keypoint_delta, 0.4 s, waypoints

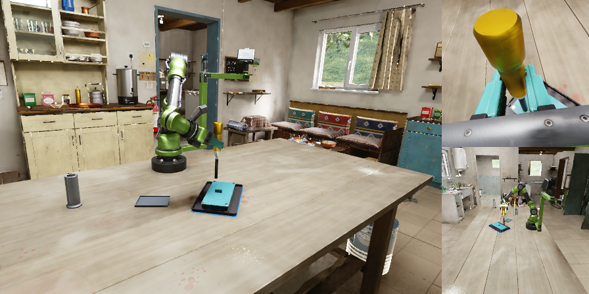R -7 243 973, 69 47 54, 61 0 -79, 29. Camera 438, 1 25 97, 100 -3 0

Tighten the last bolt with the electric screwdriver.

R526501389518500477483499523
